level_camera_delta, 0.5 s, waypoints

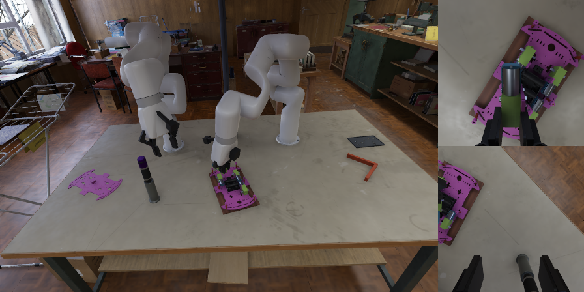R -218 421 648, 16 97 -20, -71 -3 -70, 60. L -23 563 699, -10 98 18, 68 -7 73, 18. Camera 724, -4 55 83, 100 8 0

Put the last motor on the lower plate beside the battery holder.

R454509502516555500500 L506544473463556499482
